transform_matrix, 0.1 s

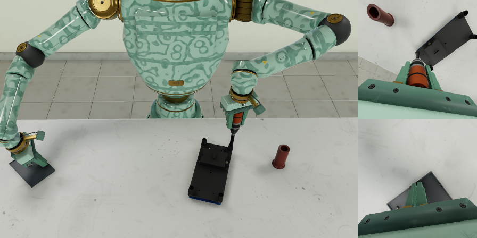R 421 -479 778, -13 31 -94, 92 39 0, 3. L 377 198 934, 0 0 -100, 33 -94 0, 37. Base. Camera 1160 -12 1772, -69 2 -72, 1 100 1
right matrix: -0.366 0.921 -0.133 0.421 0.866 0.389 0.314 -0.479 0.341 0.000 -0.940 0.778; gripper: 0.003
left matrix: 0.943 0.333 -0.001 0.377 0.333 -0.943 0.001 0.198 -0.001 -0.001 -1.000 0.934; gripper: 0.037
base: 0.000 0.000 0.000

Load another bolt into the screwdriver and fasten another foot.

right matrix: -0.366 0.921 -0.133 0.421 0.866 0.390 0.314 -0.479 0.341 0.000 -0.940 0.777; gripper: 0.000
left matrix: 0.943 0.332 -0.002 0.377 0.332 -0.943 0.000 0.197 -0.002 0.000 -1.000 0.929; gripper: 0.000
